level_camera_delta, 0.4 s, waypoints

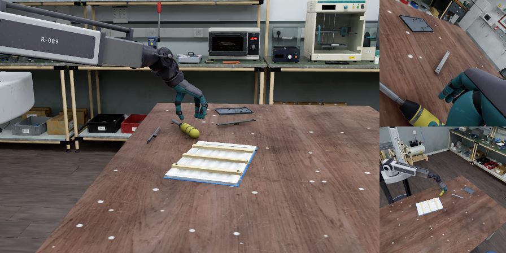R -1 339 1411, 0 100 0, 91 0 42, 44, tips 16 19 121, 20 76 123, 4 80 123, -13 84 120, -28 84 106. Base. Camera 1165, 0 26 97, 100 0 0

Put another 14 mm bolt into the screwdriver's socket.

R500500500500500500512t499493501i501507500m500504501r500501500l501501501 B500500500
